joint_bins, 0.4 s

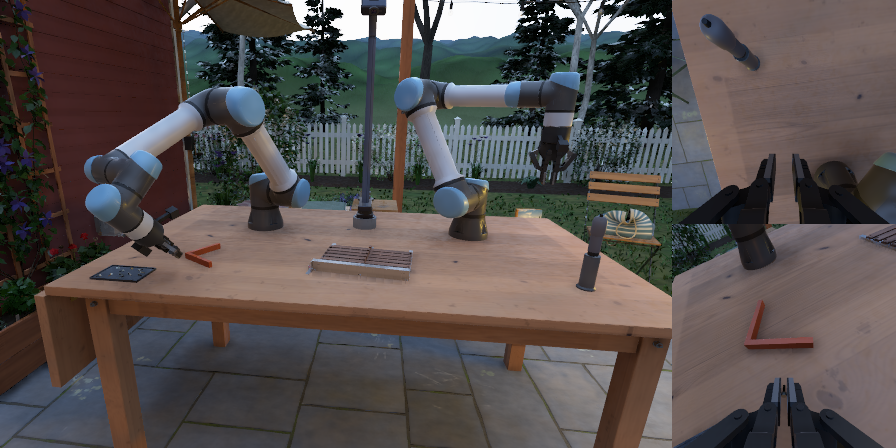R joints -23 41 75 70 98 11, 591 -533 76, -70 15 -70, 41 88 -23, 6. L joints -54 -28 119 91 90 -61, 338 573 290, -1 0 -100, -13 -99 0, 18. Camera 1563 51 470, -95 -11 -28, -12 99 1

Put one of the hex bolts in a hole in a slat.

153 102 165 161 110 178 0 128 128 128 128 128 128 53
